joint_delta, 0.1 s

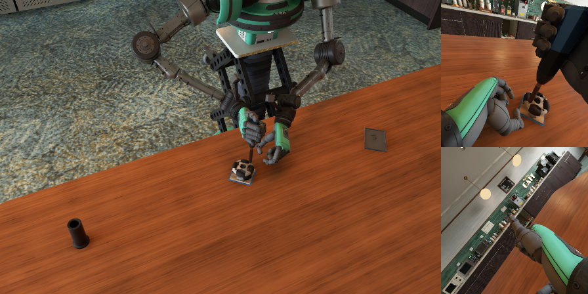R joints 11 70 -49 120 114 55 30, 498 -244 980, 79 61 6, 60 -79 10, 0, tips 65 95 80, 22 46 77, 5 44 76, -11 41 74, -29 52 77. L joints 37 0 -67 77 7 -38 86, 458 -246 809, -4 -71 -71, -100 6 0, 13, tips 18 -27 106, 18 -67 108, 6 -44 74, -10 -40 66, -21 -39 60. Torso joints 280. Base. Camera 1253 -804 1810, -63 32 -70, 44 90 2

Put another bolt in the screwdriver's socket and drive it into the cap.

R501492498493498497497500t499501500i500500498m500501497r500501497l500500500 Lt500500500i500500500m500500499r500500500l500500500 B500500500
